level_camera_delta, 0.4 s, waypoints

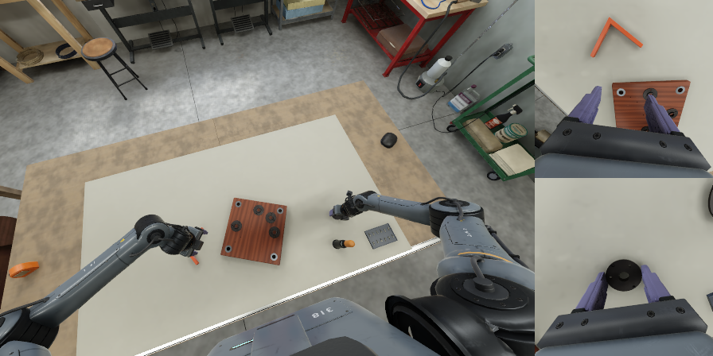R 392 1006 173, -1 100 0, 99 1 -11, 60. L -286 793 21, 0 100 0, 38 0 93, 76. Base. Camera 1023, 0 93 36, 100 0 0

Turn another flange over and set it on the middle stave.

R500491500500500500496 L500500500
